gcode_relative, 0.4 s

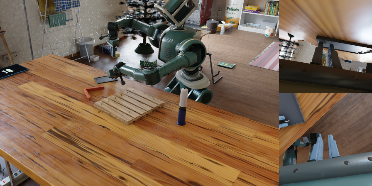R 384 -299 891, 0 -1 -100, 7 -100 1, 14. L 428 -148 781, -2 -76 -64, 100 -4 1, 14. Base. Camera 965 1601 1592, -34 -82 -45, -93 38 2

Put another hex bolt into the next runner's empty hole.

T2 G91 G1 X-1.0 Y0.4 Z-3.9
